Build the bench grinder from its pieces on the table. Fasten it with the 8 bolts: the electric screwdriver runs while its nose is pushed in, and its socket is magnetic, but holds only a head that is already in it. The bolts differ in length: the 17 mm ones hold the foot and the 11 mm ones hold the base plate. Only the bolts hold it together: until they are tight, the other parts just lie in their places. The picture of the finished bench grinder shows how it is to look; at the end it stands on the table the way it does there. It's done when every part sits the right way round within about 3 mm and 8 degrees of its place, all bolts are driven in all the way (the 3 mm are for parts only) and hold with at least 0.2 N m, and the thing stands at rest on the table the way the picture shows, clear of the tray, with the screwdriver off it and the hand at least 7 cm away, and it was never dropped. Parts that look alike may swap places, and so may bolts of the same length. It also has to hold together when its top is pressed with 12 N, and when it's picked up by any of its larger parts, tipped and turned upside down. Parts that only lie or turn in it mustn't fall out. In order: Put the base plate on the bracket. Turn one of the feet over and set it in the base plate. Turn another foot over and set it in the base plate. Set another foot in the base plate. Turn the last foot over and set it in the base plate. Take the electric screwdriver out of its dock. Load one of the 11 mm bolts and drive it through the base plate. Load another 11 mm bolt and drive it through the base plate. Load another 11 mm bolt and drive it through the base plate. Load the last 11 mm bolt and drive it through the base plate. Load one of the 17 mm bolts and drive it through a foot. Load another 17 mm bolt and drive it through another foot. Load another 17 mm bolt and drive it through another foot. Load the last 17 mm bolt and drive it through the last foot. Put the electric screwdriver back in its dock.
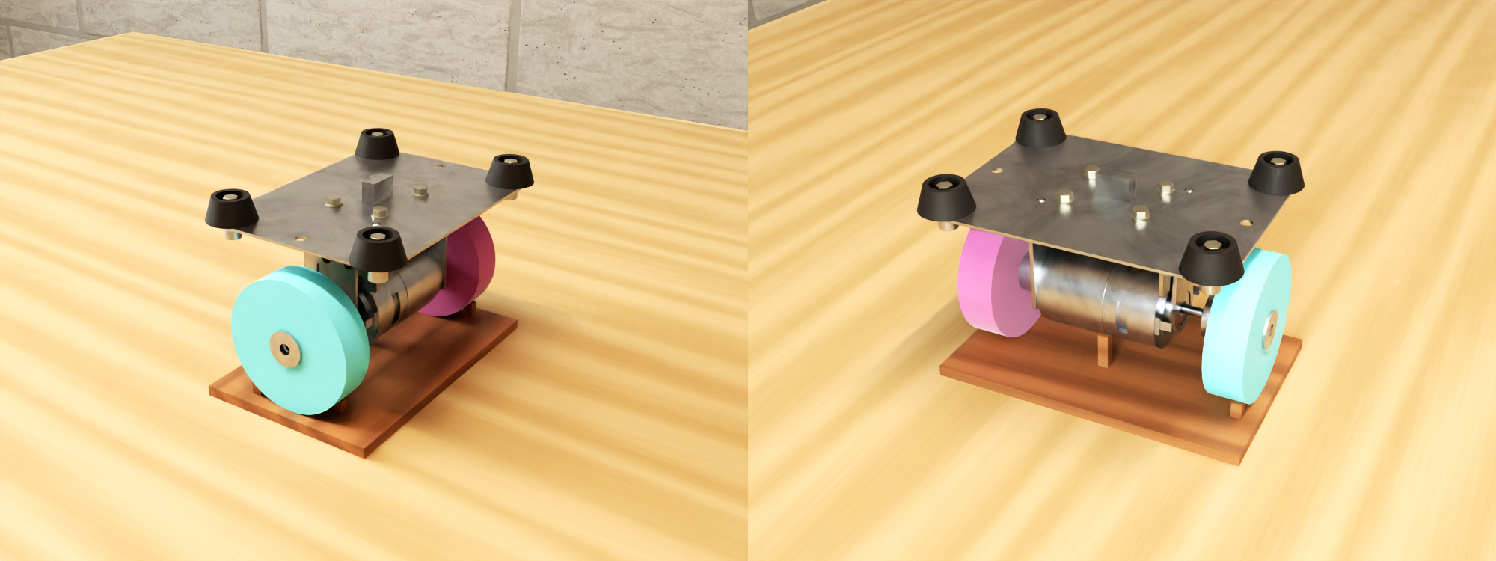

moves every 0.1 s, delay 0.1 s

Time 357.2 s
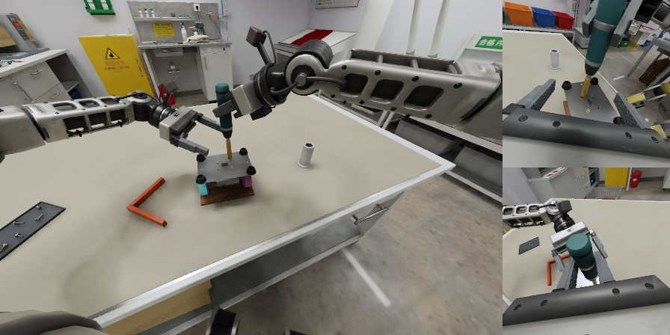C542 R488545349428550549557500582030e588523284 L482566350591534476475500403110e399535300 E513542

R500500500
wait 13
L498500500
R500501500 L493499501e499496499
R500503500 L485497502
R500504499 L476497504500498501500
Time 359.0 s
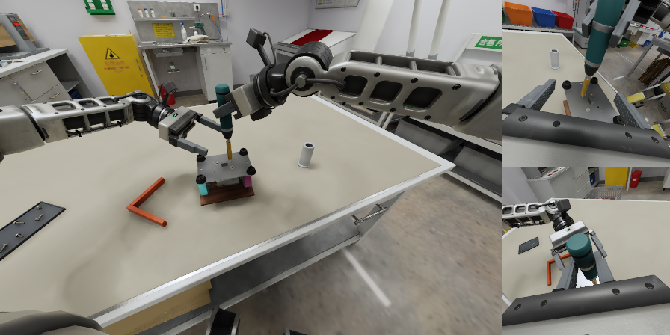C542 R488546350428550549557500582030e588523284 L481567350591534476475500403110e398535300 E513542

R501505499 L467498503500494503497
R500505499 L461498501501487505507
R500506500 L460502498501481507504
R500506500 L461509494500475510500
L461514490498470512505
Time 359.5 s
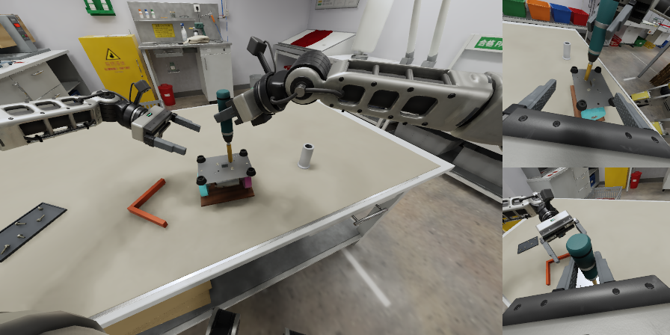C542 R488548349428549549557500582030e589524284 L464567352591541493493500400103e388534289 E513542

L460515487497468513500e475509438
L459515487496467512496
L458514487494467511500e489512446
Re499498500 L458512486493467511496
R500506501 L457513484492467510500e498503458
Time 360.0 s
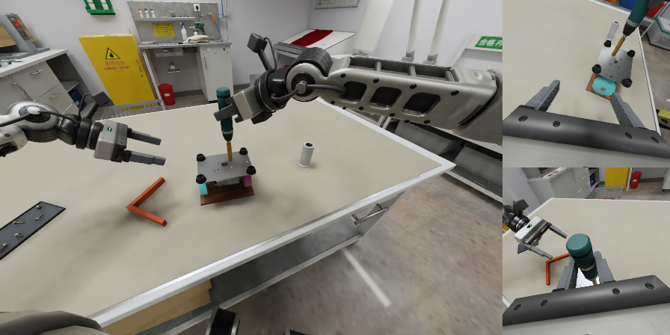C542 R488546349428549549557500582030e589524284 L442572346570560539549499413094e376536258 E513542

L456515483490467509496
L455517482489467508500
L456515481488467507495e502496477
L457514480487466505500
R499506501 L457513479487466503496
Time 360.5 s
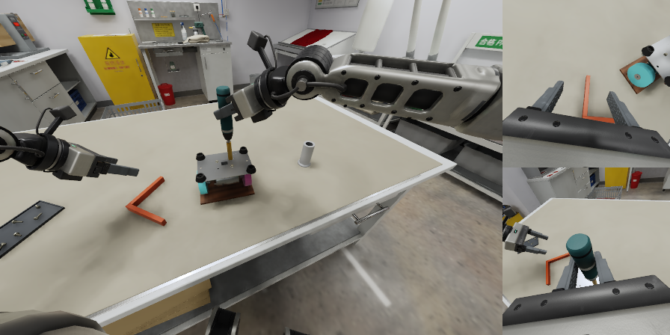C542 R488546349428549549557500582030e589523284 L421578338532576557587500452081e375535239 E513542

L458513477487466502500e501496491
L459513477487467500496
L460513478487467498500
R500506500 L460514478486467497495
R499506500 L462513478487467496500e499500503
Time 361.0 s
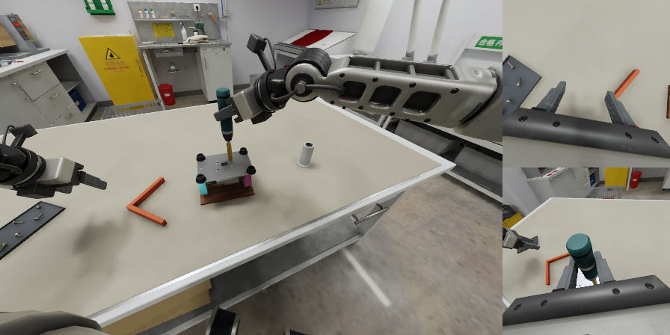C542 R488547350428549549557500582030e589523284 L396587325494590543598498518073e376533234 E513542

L463513478488467494496
L464512478489467493500
R499506501 L465513477490467492496
R499506501 L466511477491467490500e500502500
L467511478492468490497
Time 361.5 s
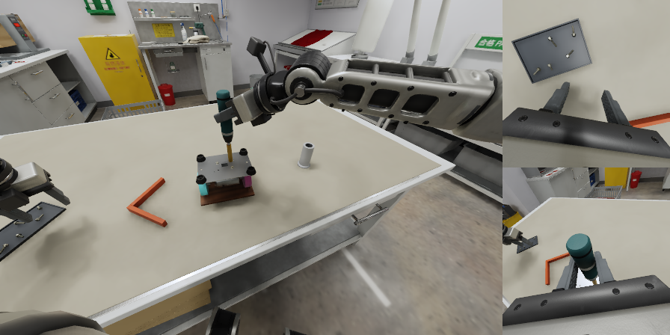C542 R488548349428549549557500582030e589523284 L376594314486598515570499572060e376533235 E513542

R500506500 L470509482494472491500
R500506500 L476508485496477492500
L483506489497484494500
L490504494499491497500
L496502499500496499500
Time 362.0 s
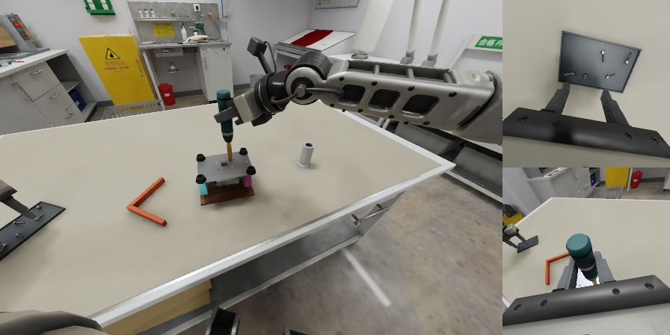C542 R488548349428549549556500583030e589524284 L361598305499600501529500596057e376533235 E513542

L499500500500499500503
L500500501
L500500500500500500496
hold
hold
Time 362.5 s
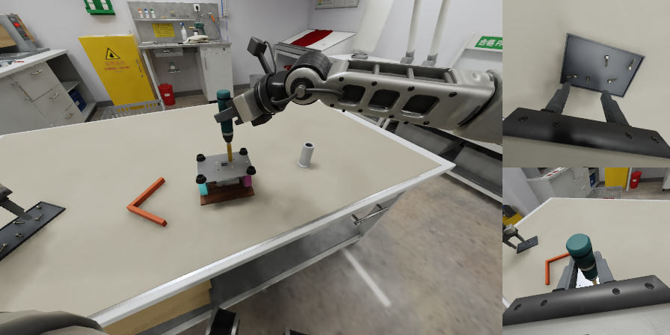C542 R488548349428549549557500582030e589523284 L360599305500600500525499597056e376533235 E513542

hold
hold
hold
hold
hold
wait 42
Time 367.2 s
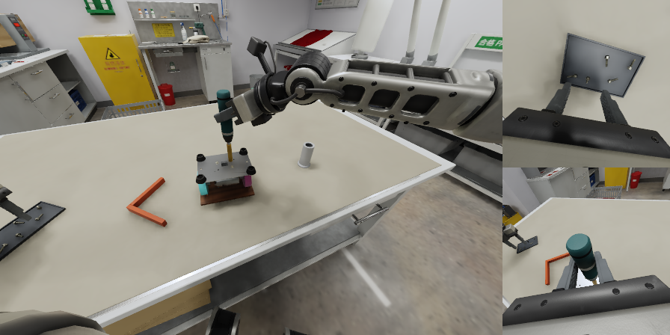C542 R488548349428549549557500582030e589523284 L360599305500600501525499597056e376533235 E513542

hold
L499502501500501500478
R499505501 L499507501
R499503501 L498513501499501500477
R499501501 L498516501e499504504
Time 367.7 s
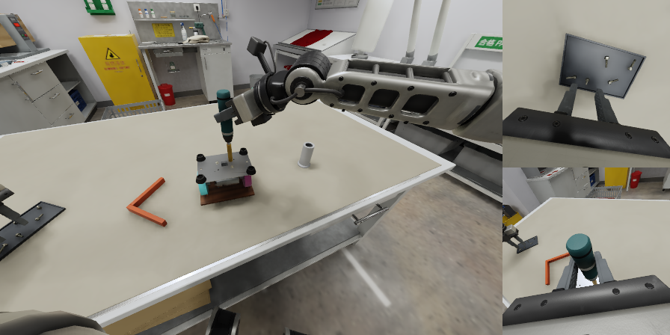C542 R488548350428549549557500582030e589523284 L360600305500600501526499597034e375533235 E513542

R499499500 L498515501
R499496500 L498511500
R500492500 L499507500
R500486500 L500503500
R500481499 L500501500501500500487
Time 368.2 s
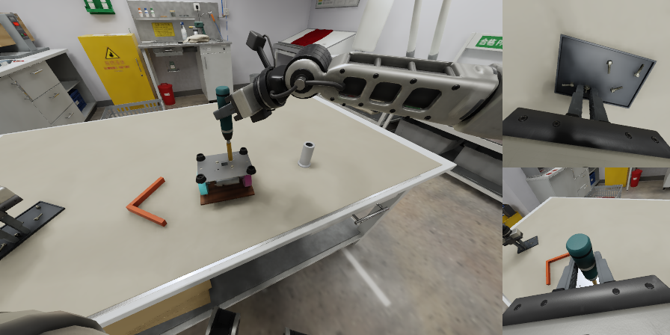C542 R488545349429550549557500582030e588523284 L359606305500600500527500596013e375534237 E513542

R500483499
R500484500 L500500500500500500500
R500487500
R500491500 L500500501
L499500502
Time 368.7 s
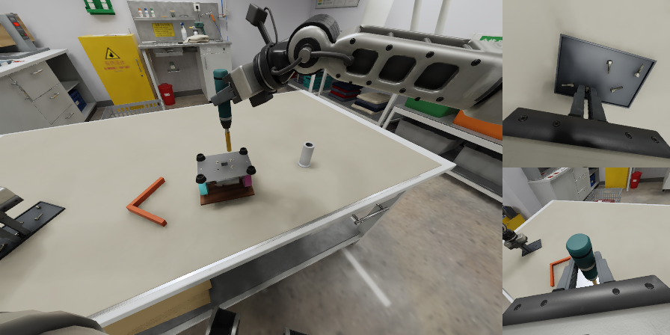C542 R488537349428550549557500582030e588519284 L359606305500600500527500596008e375534237 E513542

L499500503500500500505
L499500502
L500500500500500500515
L500499499500500500504
L500496499500500500507
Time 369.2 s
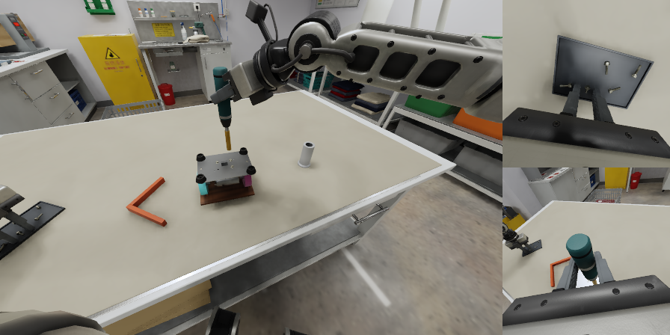C542 R488537349428550549557500582030e587519284 L359606306500600500527500596023e375534238 E513542

L501489499
L501483499500500500540
L502483499500500500526
L502487500
L502493500
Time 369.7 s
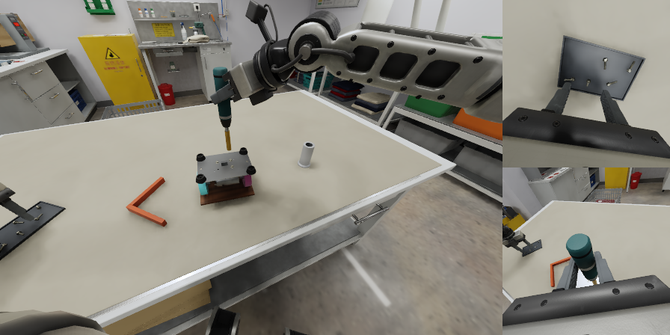C542 R488537349428550549557500582030e587519284 L359600305500600500527500596056e375533236 E513542

hold
L500500500
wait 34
L500500500500500500477
L500503500
L501509501500501500460
